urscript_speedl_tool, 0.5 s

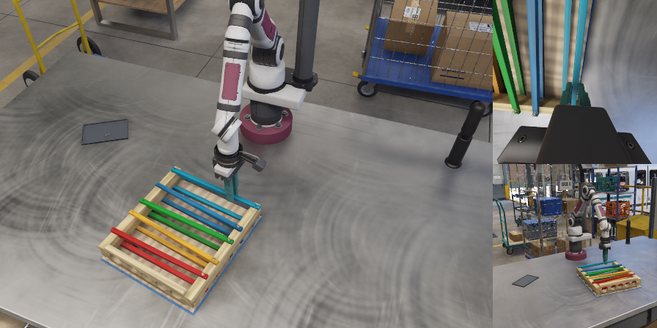R -57 917 747, 1 100 0, 50 0 87, 10. Camera 1741, -2 73 68, 100 2 0

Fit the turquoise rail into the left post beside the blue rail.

speedl(in_tool([0.007, -0.023, -0.014, 0.01, 0.01, -0.03]), a=5)
rq_move(255)
